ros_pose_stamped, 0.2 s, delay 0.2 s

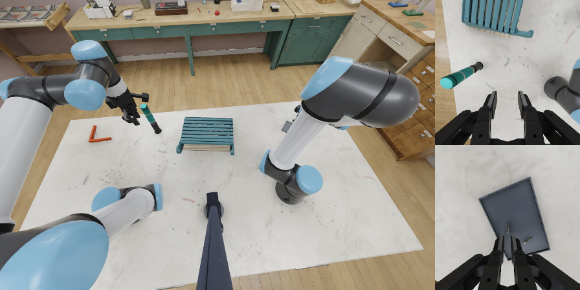R 469 -597 50, 2 -6 -100, -48 88 -6, 11. L 379 301 330, 0 0 -100, -100 -10 0, 36. Camera -94 -7 847, 49 -6 -87, -11 -99 0
right_pose: {position: {x: 0.4685, y: -0.5974, z: 0.0504}, orientation: {x: -0.248, y: 0.968, z: -0.029, w: 0.003}}
right_gripper: {position: 0.0114}
left_pose: {position: {x: 0.3791, y: 0.3005, z: 0.3298}, orientation: {x: -0.740, y: 0.673, z: 0.001, w: 0.000}}
left_gripper: {position: 0.0365}

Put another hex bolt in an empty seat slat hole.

right_pose: {position: {x: 0.4661, y: -0.5999, z: 0.0318}, orientation: {x: -0.245, y: 0.969, z: -0.011, w: -0.024}}
right_gripper: {position: 0.0113}
